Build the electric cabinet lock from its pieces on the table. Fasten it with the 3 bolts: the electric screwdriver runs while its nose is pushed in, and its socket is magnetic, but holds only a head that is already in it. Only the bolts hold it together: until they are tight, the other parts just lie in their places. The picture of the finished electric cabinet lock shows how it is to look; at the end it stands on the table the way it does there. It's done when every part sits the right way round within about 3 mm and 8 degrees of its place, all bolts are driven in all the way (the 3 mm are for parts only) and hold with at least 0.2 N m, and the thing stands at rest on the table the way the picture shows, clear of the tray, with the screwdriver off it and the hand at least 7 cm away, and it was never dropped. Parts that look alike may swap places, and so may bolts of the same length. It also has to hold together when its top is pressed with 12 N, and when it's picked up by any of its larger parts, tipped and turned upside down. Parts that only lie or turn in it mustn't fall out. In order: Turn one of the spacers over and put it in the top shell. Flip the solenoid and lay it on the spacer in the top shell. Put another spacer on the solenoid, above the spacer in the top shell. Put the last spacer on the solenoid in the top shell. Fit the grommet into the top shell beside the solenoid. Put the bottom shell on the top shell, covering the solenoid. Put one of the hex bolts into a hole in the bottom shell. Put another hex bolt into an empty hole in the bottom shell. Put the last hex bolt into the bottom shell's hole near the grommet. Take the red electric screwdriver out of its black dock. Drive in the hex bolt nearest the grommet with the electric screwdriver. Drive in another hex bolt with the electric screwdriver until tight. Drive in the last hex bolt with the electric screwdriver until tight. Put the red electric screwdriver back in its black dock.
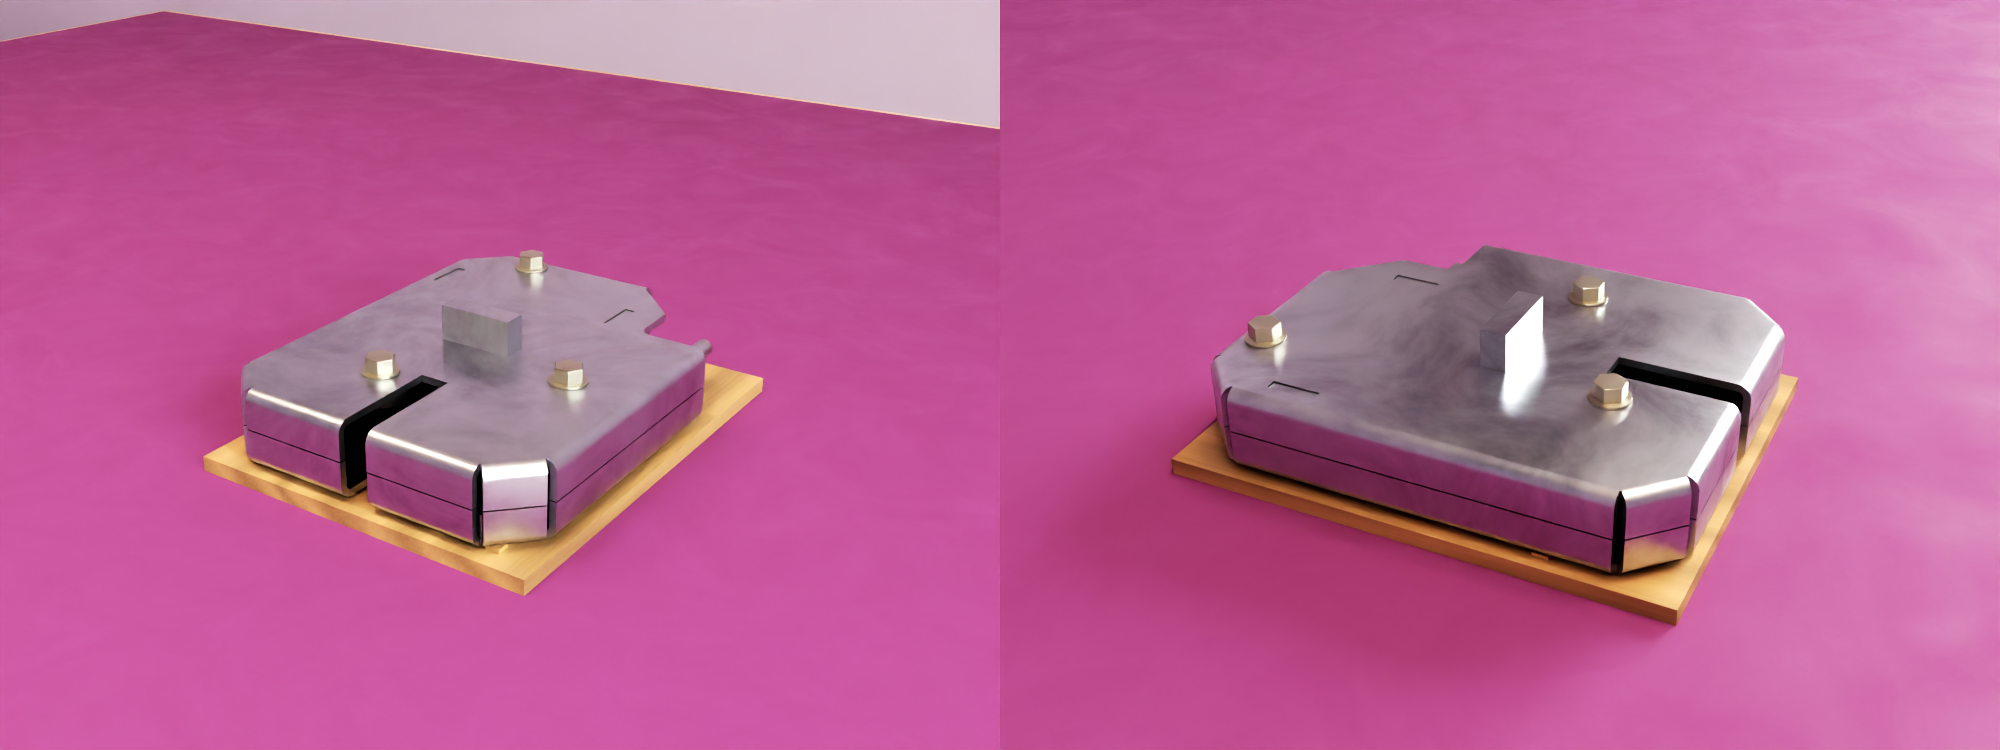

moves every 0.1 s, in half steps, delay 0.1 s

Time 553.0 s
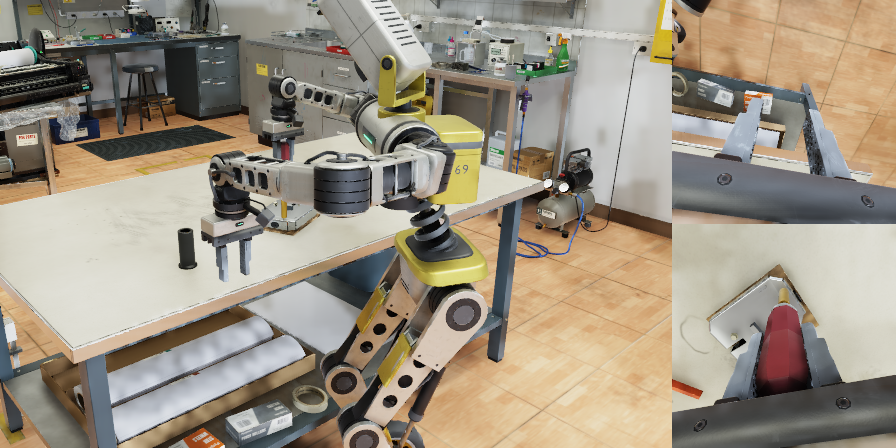C521 R467634700499600499429499430032e522603741 L454645547499600500425499434038e505582496

R500504500
hold
hold
R501504497
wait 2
R500504500
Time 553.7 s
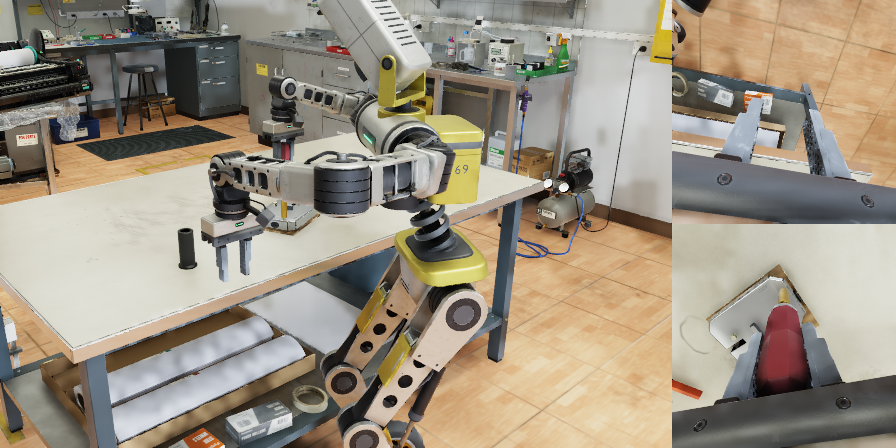C521 R467635700499600499429499430032e522603741 L454645547499600500425499434038e505582496

hold
hold
hold
R501506497
hold
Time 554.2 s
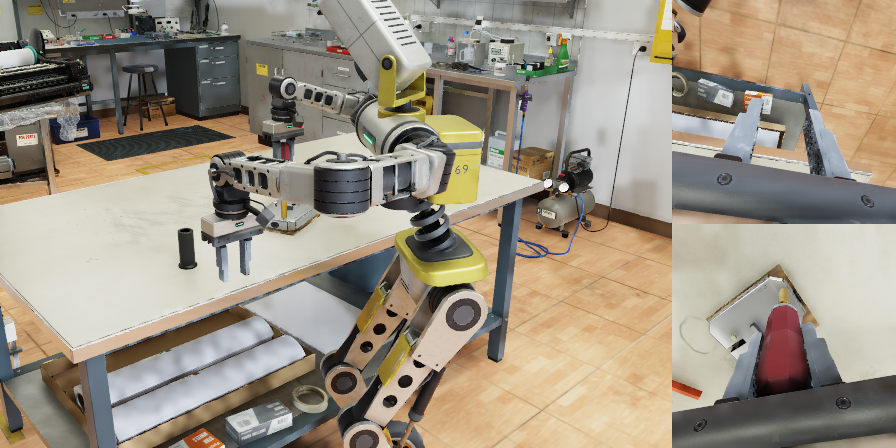C521 R467635700499600499429499430032e522603741 L454645547499600500425499434038e505582496

hold
hold
hold
hold
R500502500
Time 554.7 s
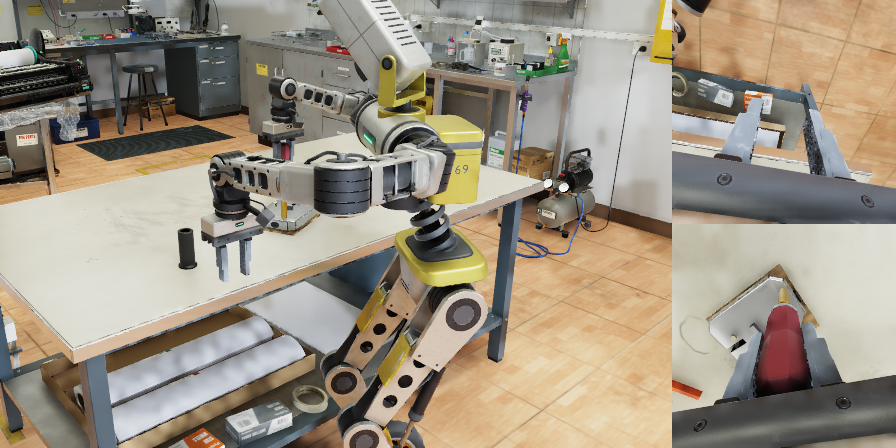C521 R467635700499600499429499430032e522603741 L454645547499600500425499434038e505582496

hold
Re541294498
Le500504500
R500510496e527318495
hold
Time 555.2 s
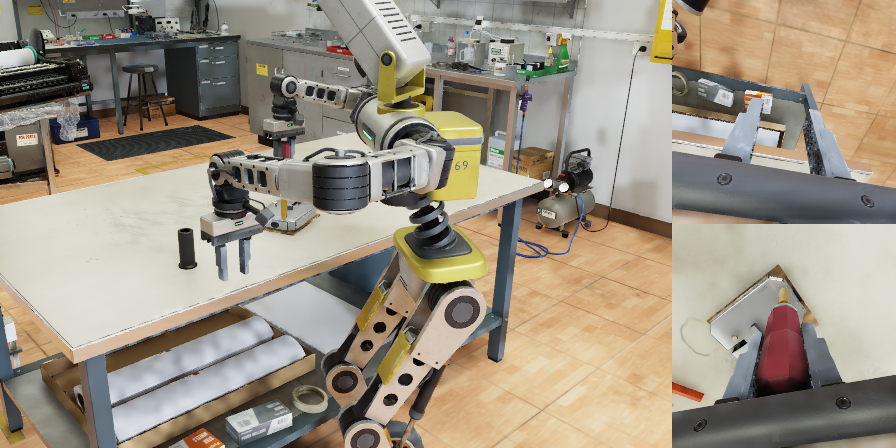C521 R468636701497600496427495432032e530595741 L454646547499600500425500434038e505583496

hold
R491502486
R493504488
R495506492
hold
